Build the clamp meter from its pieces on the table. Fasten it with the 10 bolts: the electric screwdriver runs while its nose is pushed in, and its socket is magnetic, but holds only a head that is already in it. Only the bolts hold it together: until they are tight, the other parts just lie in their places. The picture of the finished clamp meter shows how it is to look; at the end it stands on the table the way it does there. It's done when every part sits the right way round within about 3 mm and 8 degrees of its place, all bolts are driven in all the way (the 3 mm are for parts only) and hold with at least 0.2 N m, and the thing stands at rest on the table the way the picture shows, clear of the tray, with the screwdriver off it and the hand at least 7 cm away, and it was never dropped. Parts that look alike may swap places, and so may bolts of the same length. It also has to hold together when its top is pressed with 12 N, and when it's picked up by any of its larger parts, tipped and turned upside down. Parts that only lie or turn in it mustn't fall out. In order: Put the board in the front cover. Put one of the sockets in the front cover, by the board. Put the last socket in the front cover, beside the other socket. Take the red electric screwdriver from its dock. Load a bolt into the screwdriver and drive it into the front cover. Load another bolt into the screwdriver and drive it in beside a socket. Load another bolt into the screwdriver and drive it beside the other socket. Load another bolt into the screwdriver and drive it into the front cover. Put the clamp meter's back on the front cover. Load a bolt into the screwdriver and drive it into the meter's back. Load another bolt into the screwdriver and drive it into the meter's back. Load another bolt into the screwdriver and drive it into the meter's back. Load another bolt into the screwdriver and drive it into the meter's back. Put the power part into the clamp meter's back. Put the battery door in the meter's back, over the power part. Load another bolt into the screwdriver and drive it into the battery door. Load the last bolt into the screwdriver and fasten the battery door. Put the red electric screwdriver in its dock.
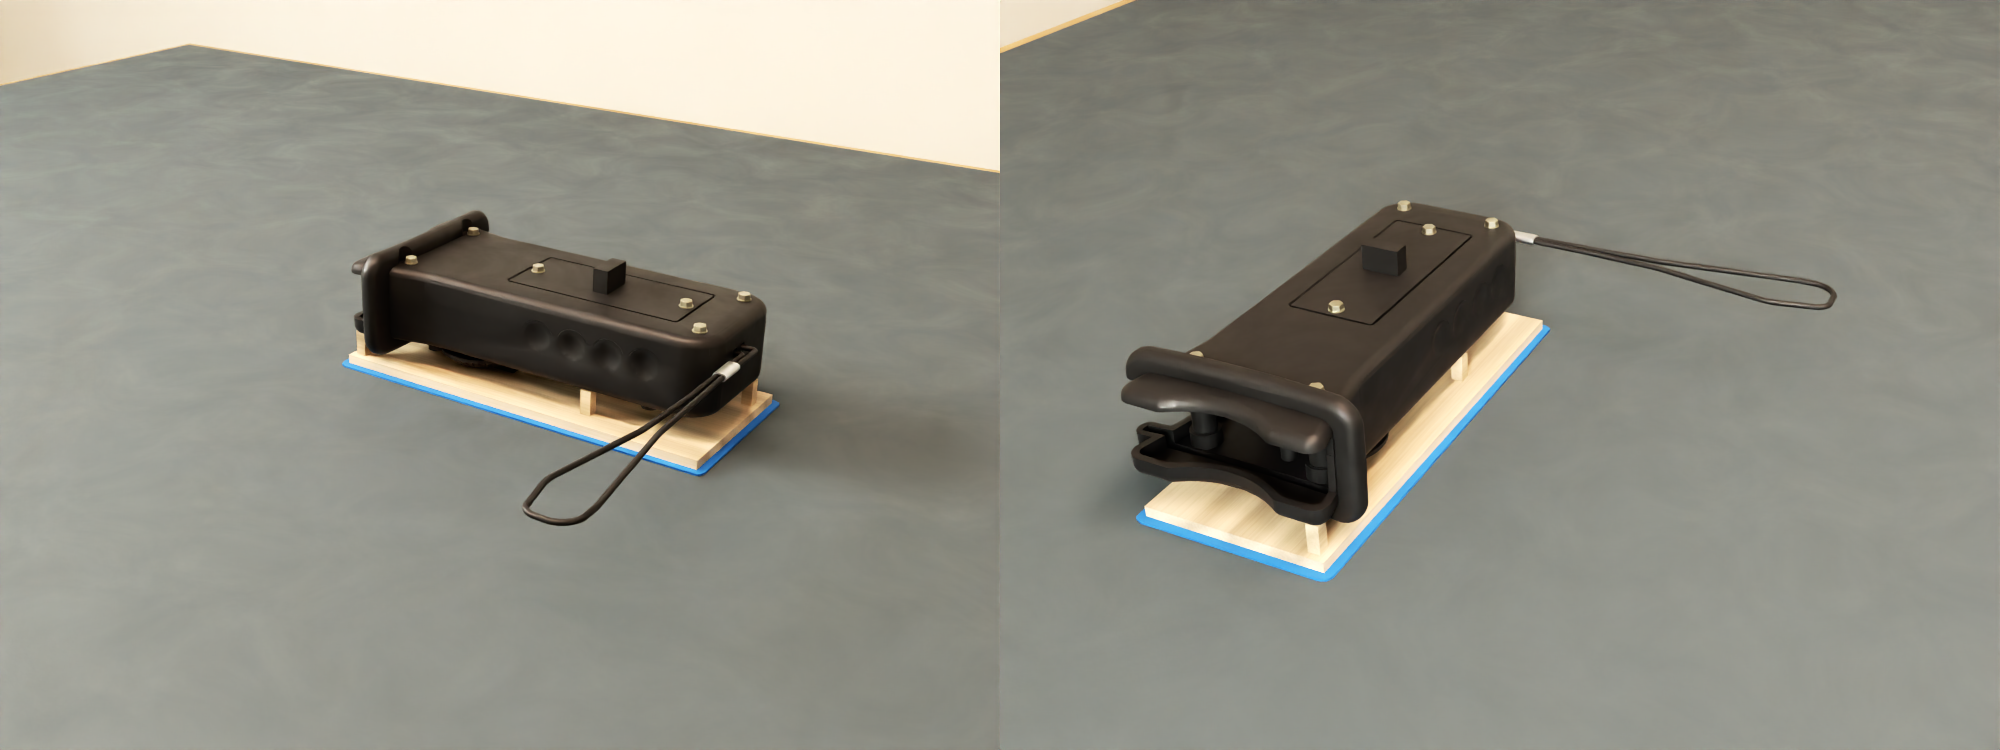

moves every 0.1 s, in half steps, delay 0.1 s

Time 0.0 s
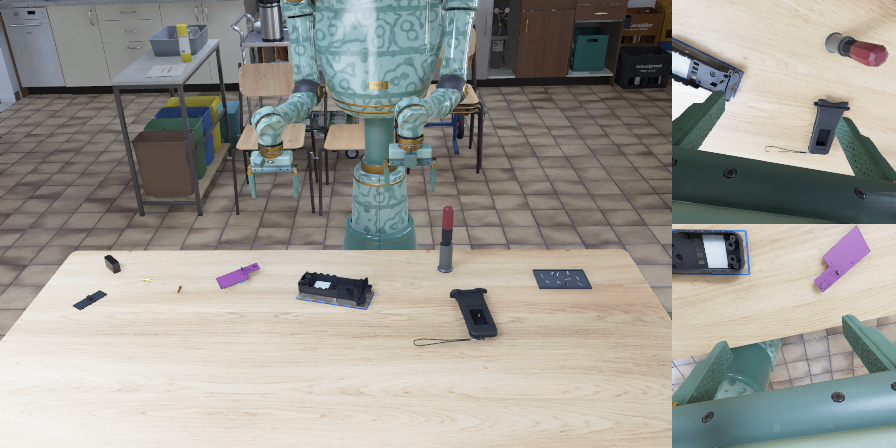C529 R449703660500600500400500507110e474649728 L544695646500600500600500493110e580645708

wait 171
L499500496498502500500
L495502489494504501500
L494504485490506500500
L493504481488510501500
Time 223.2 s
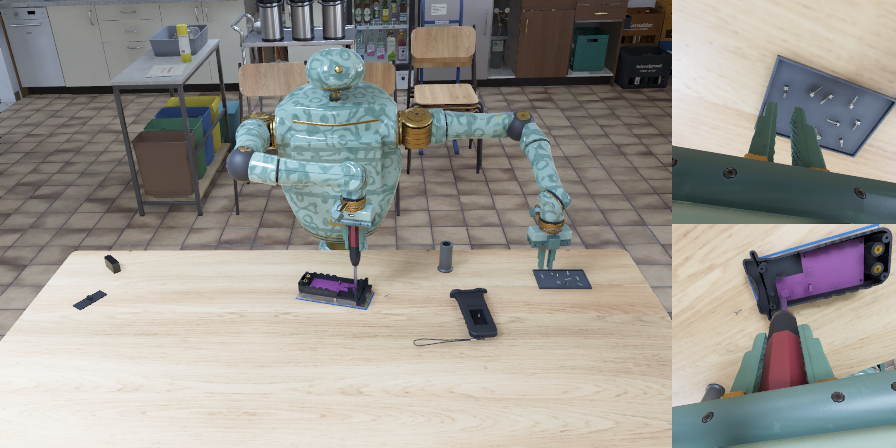C529 R505732633500600500405500532029e433668639 L643760642500600500600500504015e633674707

R500508500
hold
hold
hold
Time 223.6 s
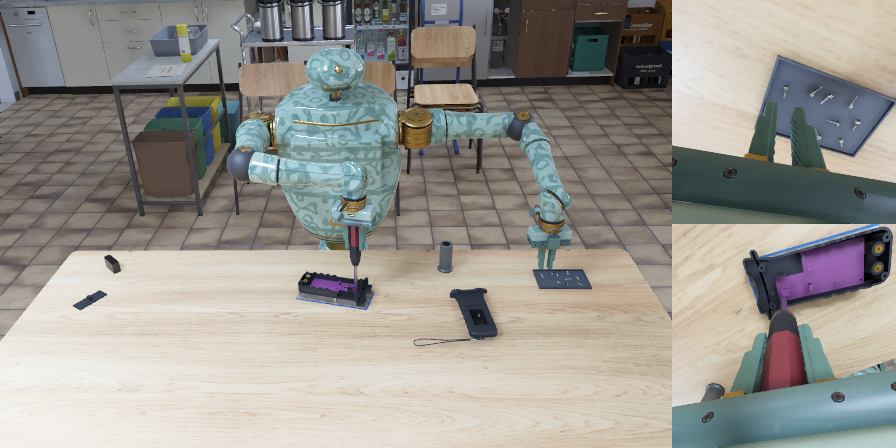C529 R505732633500600500405500532029e433668639 L643760642500600500600500504015e633674707

hold
hold
hold
hold
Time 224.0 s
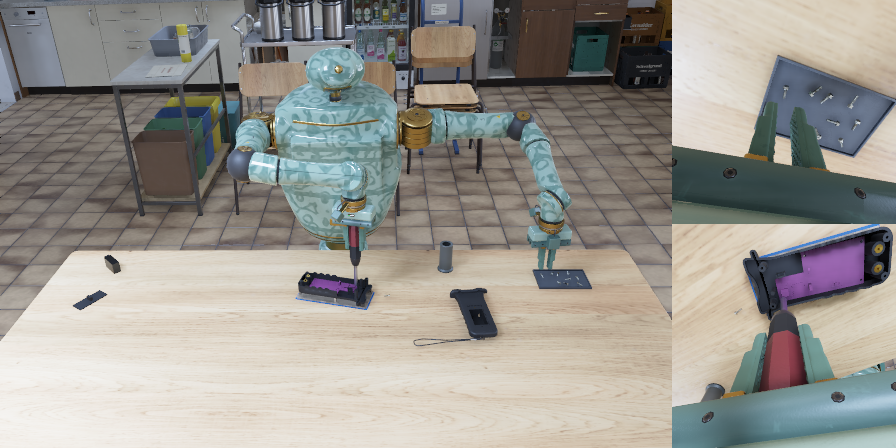C529 R505732633500600500405500532029e433668639 L643760642500600500600500504015e633674707

hold
hold
hold
hold
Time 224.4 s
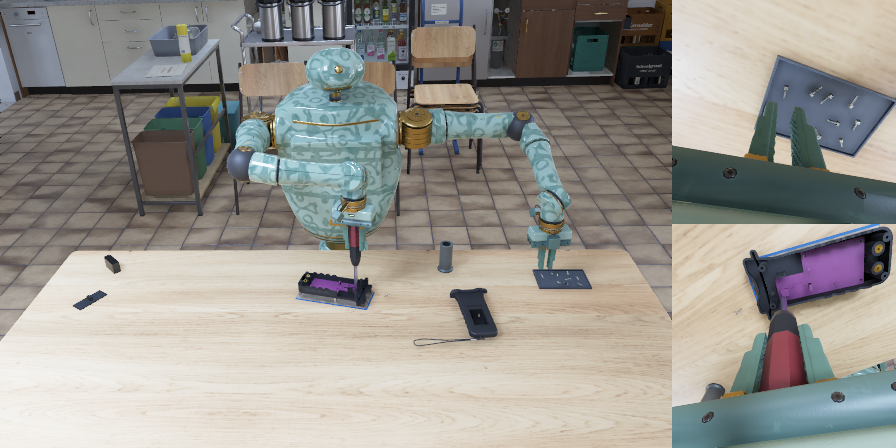C529 R505732633500600500405500532029e433668639 L643760642500600500600500504015e633674707

hold
hold
hold
hold
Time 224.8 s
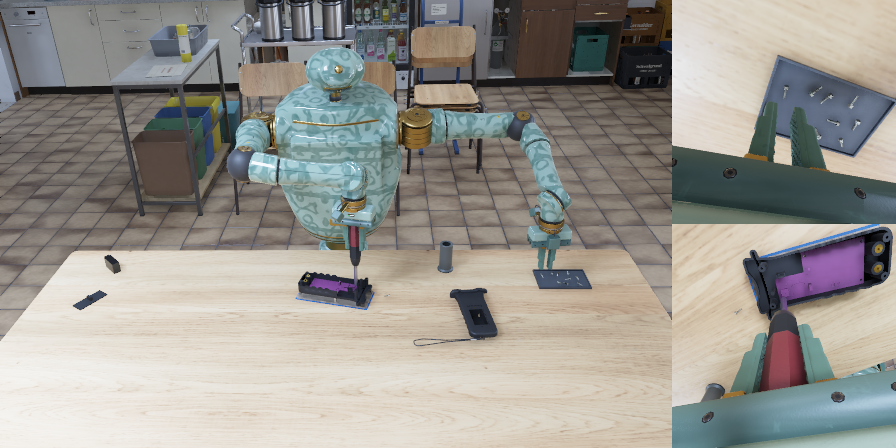C529 R505732633500600500405500532029e433668639 L643760642500600500600500504015e633674707

hold
hold
hold
hold
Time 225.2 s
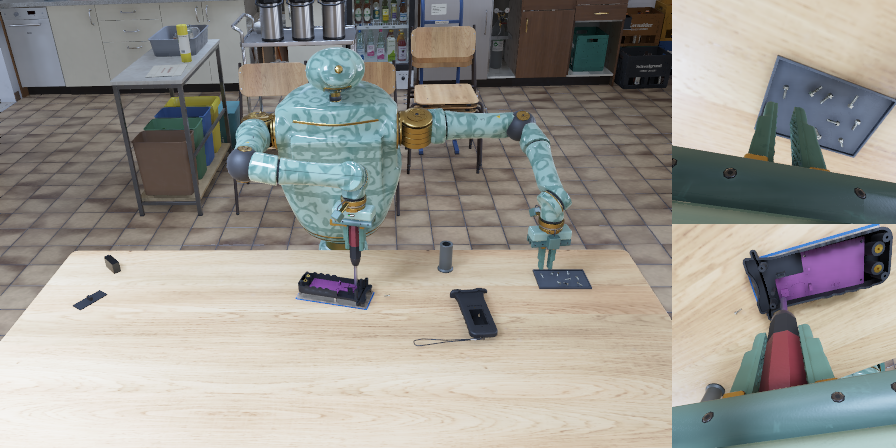C529 R505732633500600500405500532029e433668639 L643760642500600500600500504015e633674707

hold
hold
hold
hold
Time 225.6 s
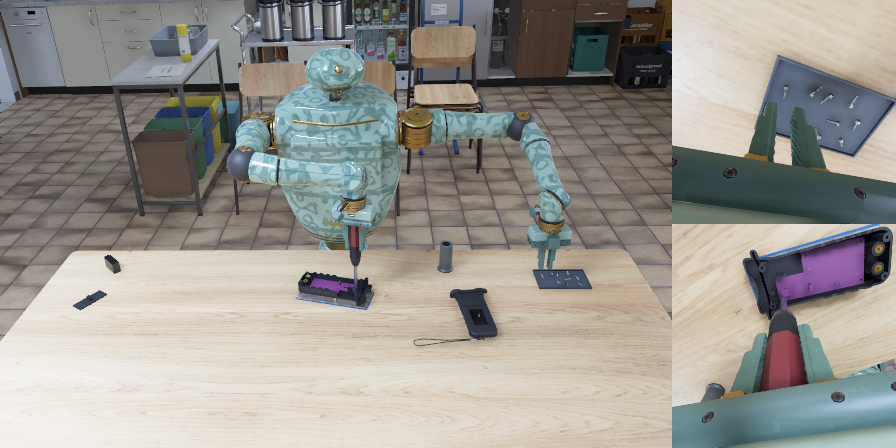C529 R505732633500600500405500532029e433668639 L643760642500600500600500504015e633674707

hold
hold
R498506499
R498502499
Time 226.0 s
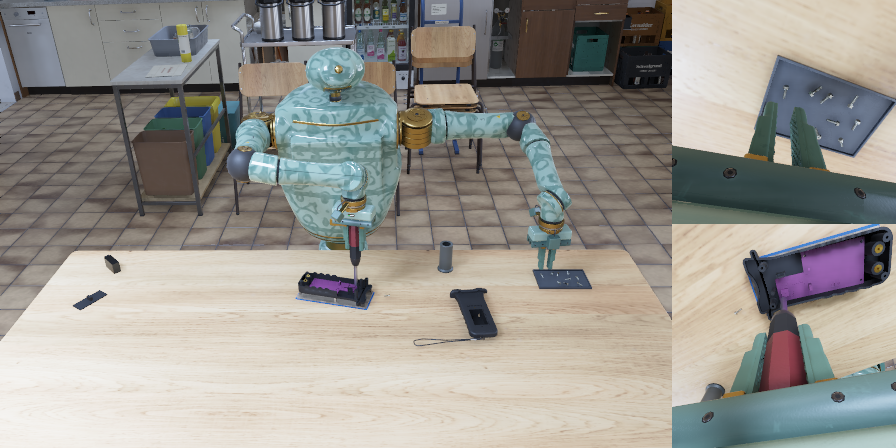C529 R505732633500600500405500532029e433668639 L643760642500600500600500504015e633674707

hold
R500502500
R500500500
hold
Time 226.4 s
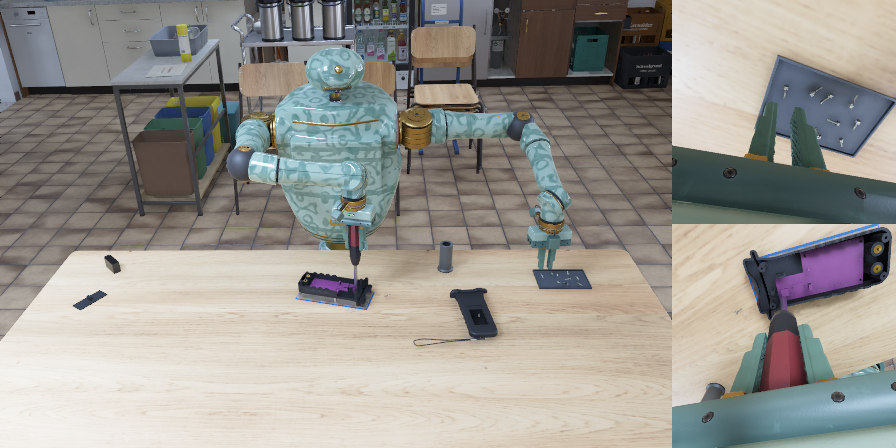C529 R505731633500600501405500532029e433667639 L643760642500600500600500504015e633674707

R498500500
R498500500
hold
R500500500
hold
